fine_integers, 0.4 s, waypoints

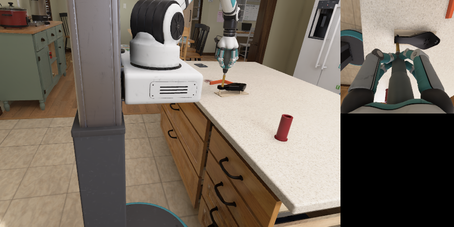R 532 466 934, 5 0 -100, 75 -66 4, 26, tips 0 -17 145, 19 -6 145, 13 20 146, -14 17 145, -16 -6 145. Base. Camera -67 -630 1184, 25 88 -41, 97 -24 6
53216,46581,93415,28415,12969,726,2551,0,-1671,14451,1930,-594,14538,1315,1979,14560,-1410,1661,14496,-1626,-645,14501,0,0,0

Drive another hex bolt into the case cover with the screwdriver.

50546,45745,93236,27739,12625,4056,1046,0,1017,12458,-1972,670,11237,-1042,-1521,11205,1122,-1422,11397,1888,868,11297,1,21,0
